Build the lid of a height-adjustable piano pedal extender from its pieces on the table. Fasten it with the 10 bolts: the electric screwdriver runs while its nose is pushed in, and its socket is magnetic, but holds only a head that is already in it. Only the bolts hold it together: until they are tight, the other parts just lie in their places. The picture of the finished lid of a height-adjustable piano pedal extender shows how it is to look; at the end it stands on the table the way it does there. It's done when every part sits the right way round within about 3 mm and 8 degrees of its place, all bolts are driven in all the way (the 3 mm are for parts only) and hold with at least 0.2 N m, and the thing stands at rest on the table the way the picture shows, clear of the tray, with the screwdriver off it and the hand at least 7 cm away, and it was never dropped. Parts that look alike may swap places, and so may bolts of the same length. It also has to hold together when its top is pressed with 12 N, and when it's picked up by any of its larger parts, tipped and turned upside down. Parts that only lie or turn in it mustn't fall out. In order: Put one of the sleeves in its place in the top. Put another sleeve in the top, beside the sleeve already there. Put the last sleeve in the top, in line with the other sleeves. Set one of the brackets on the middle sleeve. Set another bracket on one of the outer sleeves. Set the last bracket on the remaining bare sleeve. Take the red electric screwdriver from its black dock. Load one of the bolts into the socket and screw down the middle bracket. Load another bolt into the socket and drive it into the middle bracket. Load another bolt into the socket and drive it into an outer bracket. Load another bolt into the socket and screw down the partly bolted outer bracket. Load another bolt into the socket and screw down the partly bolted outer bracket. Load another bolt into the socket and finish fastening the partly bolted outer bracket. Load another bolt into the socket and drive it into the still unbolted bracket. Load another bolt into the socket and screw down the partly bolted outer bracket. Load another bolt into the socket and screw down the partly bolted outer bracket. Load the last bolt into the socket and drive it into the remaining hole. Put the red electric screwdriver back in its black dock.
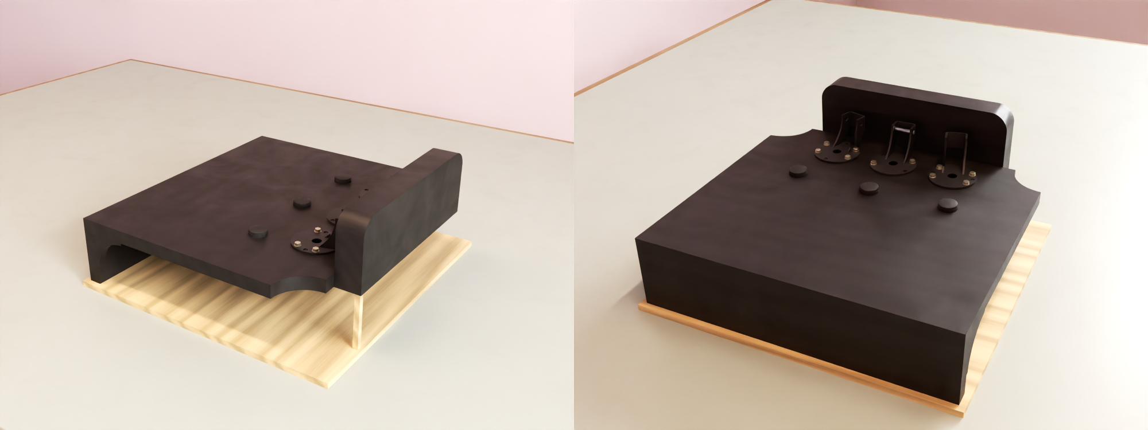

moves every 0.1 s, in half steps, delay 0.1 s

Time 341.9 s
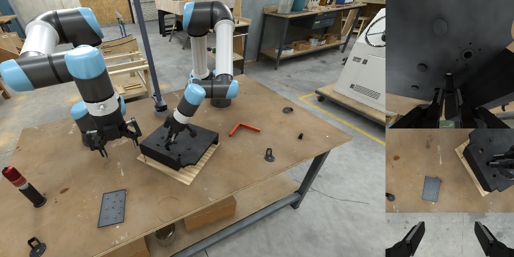C539 R437607357500600500591500541085 L462650411451587501496499400022

L503508499
L502506501
L500506500
L500506500
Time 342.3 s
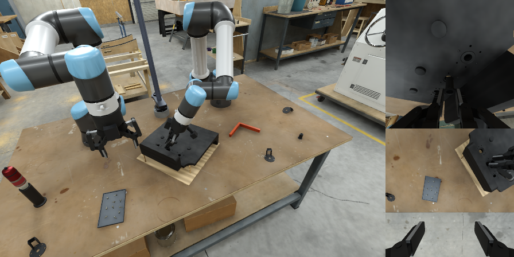C539 R437607357500600500591500541085 L462651411451587500496498400022

L499508502
L500500500
L499500502
hold
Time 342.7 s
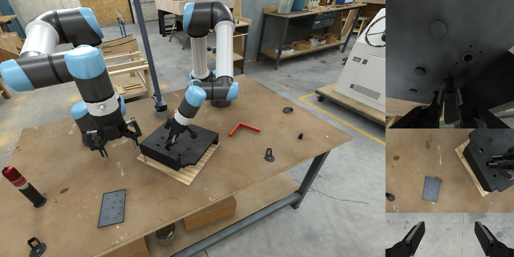C539 R437607357500600500591500541085 L462651411451587500496498400022

L500500500
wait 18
L499500502502500501500
L499500502503500503500
L500502500
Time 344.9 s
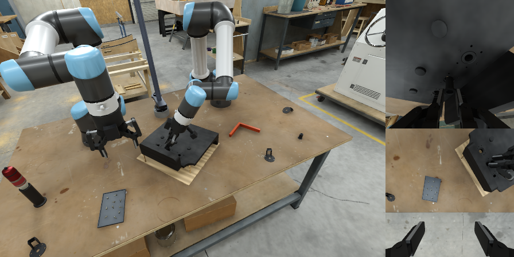C539 R437607357500600500591500541085 L462651411450587501496499400022

L500506500
L500510500
L500498500
hold
